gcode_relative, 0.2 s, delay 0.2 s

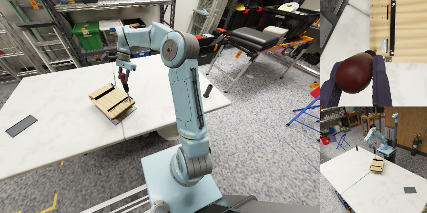R 548 195 296, -34 40 -85, 75 66 1, 34. Base. Camera 11 159 654, 59 -21 -78, -34 -94 0

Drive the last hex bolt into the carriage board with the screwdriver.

G91 G1 X0.3 Y-1.6 Z0.3 A0.1 B-0.4 C-4.7 S25.8
